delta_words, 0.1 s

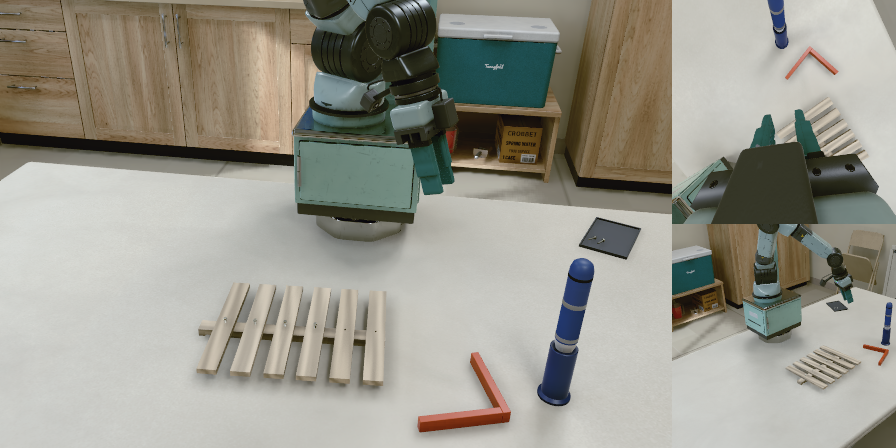R 154 393 865, 28 94 -18, -52 0 -86, 31. Camera 682, 1 47 88, 100 -1 0

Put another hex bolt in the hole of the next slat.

R right 46 up 30 away 8 cw 2 tipright 1 open 3
